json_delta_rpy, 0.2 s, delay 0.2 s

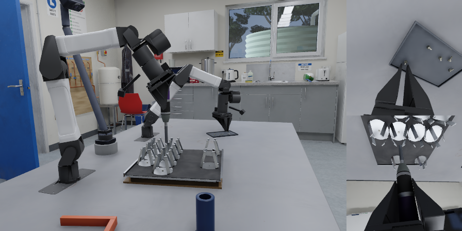R 341 -146 234, 50 24 -84, -43 90 -1, 33. L 463 494 19, -7 4 -100, -58 -82 1, 10. Camera 672 -941 344, -34 93 -16, 94 34 -3

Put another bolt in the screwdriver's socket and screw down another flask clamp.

{"right": {"grip": 0.31}, "left": {"position": {"x": -1.1, "y": -0.7, "z": -2.5}, "rotation": {"roll": -0.1, "pitch": 0.2, "yaw": 0.0}}}
